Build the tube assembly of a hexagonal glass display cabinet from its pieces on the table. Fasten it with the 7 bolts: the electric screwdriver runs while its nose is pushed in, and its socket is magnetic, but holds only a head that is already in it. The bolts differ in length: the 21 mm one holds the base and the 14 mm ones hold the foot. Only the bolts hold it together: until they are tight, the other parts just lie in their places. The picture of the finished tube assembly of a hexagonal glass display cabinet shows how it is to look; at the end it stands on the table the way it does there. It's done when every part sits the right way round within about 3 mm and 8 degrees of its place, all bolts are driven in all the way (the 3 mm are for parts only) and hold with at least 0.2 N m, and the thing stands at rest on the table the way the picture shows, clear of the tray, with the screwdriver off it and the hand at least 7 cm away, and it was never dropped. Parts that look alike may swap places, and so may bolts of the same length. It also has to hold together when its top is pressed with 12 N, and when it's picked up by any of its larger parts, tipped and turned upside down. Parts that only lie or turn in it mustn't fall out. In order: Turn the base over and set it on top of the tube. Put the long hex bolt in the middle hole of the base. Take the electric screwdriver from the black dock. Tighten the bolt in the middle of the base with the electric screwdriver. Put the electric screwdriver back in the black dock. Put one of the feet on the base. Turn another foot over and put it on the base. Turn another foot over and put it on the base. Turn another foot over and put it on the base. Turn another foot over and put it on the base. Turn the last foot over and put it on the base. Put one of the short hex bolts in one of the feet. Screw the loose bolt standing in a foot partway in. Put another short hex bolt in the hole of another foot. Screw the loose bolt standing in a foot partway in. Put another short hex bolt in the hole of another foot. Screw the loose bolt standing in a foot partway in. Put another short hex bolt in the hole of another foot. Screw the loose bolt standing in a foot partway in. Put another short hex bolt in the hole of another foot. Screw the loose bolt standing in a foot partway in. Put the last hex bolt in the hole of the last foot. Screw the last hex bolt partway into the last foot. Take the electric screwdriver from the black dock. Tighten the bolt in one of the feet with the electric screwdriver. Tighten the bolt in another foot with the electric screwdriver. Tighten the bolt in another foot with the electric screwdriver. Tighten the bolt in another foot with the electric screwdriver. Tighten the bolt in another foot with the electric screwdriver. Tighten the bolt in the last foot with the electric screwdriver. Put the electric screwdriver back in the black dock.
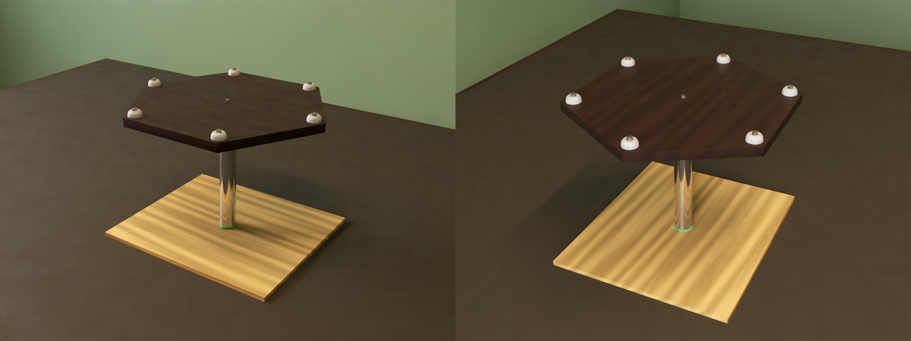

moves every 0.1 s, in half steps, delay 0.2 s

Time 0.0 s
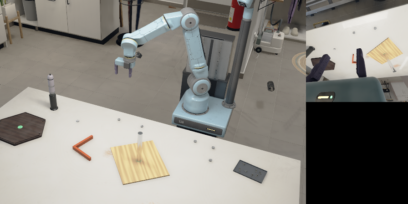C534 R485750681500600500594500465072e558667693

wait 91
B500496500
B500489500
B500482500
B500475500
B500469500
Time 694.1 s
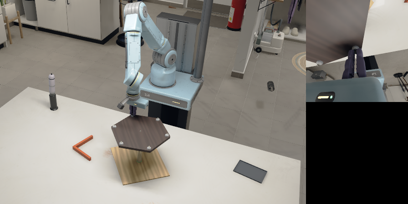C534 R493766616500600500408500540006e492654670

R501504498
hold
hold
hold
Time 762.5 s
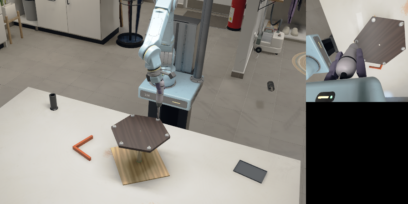C534 R526725604531595490465501406034e528639679

hold
hold
hold
hold
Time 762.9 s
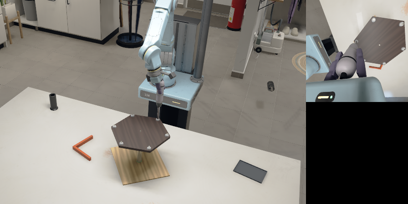C534 R526726604531595490465501406034e528639679

hold
hold
hold
R501508498
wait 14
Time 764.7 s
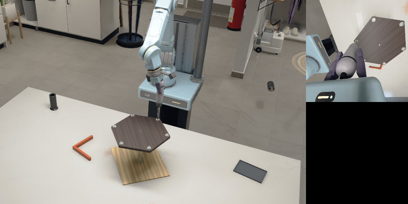C534 R526726604531595490465501406034e528639679

hold
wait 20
R500506500
R497504501
R495502504496500498500
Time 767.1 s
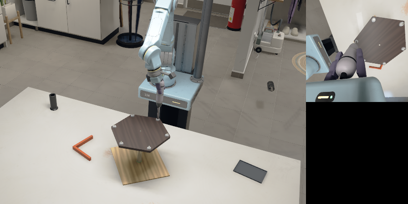C534 R526726604531595490465501406034e528639679

R493502508496500495500
R492502511494500494500
R491502513492500493500
R488500514490500493500
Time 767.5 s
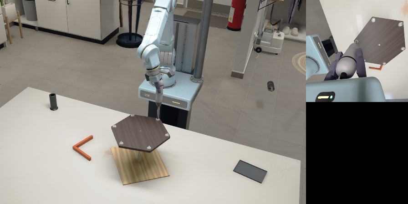C534 R525725605533593487465499406034e528639681

R488502514490500493500
R488504514490500493500
R488504514490500493500
R488504514490500493500
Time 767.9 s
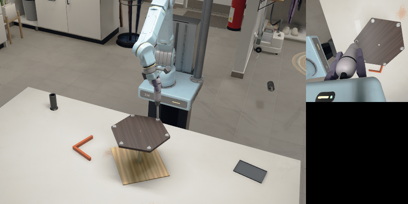C534 R522725608539590480465495407034e526637685

R490504515490500493500
R490504515490500493500
R488506514490500493500
R488506514490500493500
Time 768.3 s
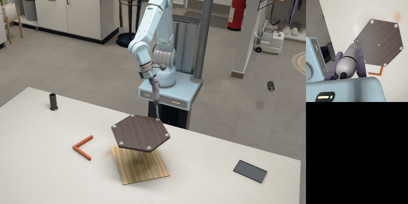C534 R520725612544586473464489407034e524636688

R488506514490500493500
R488504514490500493500
R490504510492500493500
R493500508493500496500
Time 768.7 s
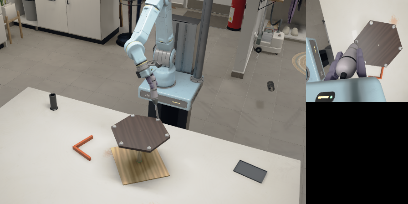C534 R517725615549580467463484408034e522636690

R494494506495500497500
R495490504
R496484503
R499486502
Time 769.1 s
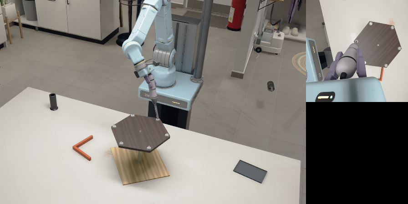C534 R516725617552577463463482409034e521636691

R502490501
R501492498
R503490495
R509490484504500502500
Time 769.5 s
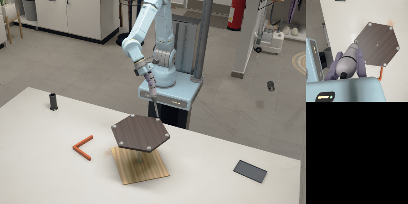C534 R516723617552577463463481409034e522635693

R515488467507500504500
R521488448511500508500
R532490429514500512500
R538494418516500513500
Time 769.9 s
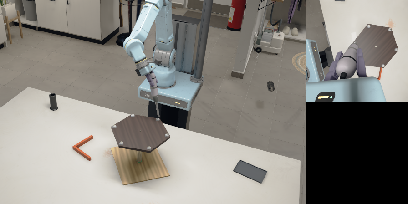C534 R518721612550580466464484408034e522636691

R539494414517500514500
R539494414518500517500
R539496414516500516500
R537498420516500513500
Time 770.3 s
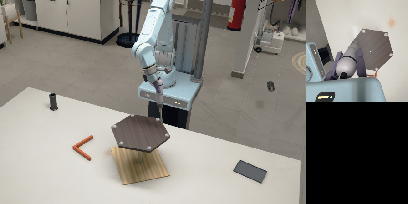C534 R526720594541588478465493407034e525640679

R531502435512502511500
R523506453509502509500
R513506475504500505500
R505504487504500502500
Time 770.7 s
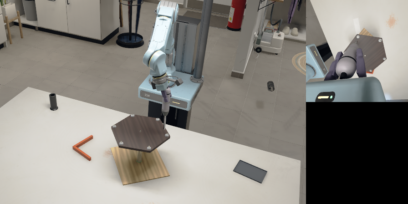C534 R533720578532594488465500406034e529648663

R500500496
hold
hold
hold
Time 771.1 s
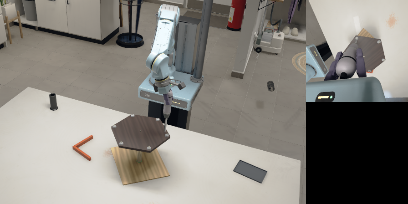C534 R534721575530595490465501406034e531651658

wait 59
R500498500
R503500499
R504500497
R506500497
R507500495
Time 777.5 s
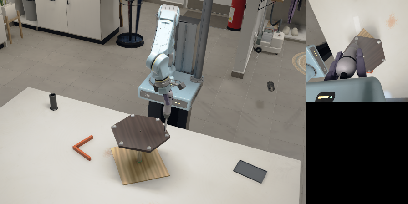C534 R534721575531595490465501406034e531651658

R509502496
R506502497
R505504498
R504504497
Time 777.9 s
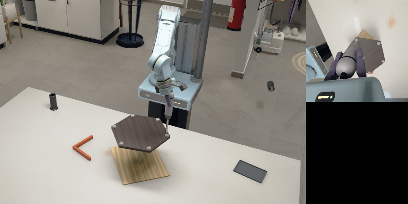C534 R536722574531595490465501406034e532652657

R503504499
R500506500
R500498500
hold
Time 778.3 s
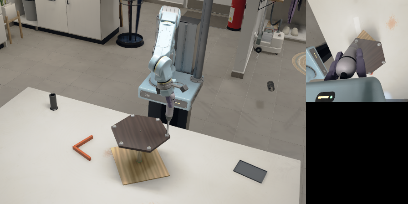C534 R537723573531595490465501406034e532652657

R500498500
hold
hold
hold
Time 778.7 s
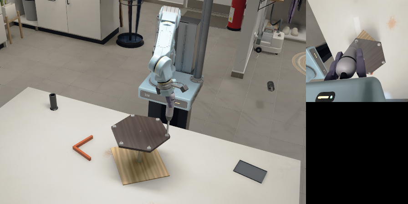C534 R537723573531595490465501406034e532652656

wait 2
R499500502
R499504502
R499510502
hold
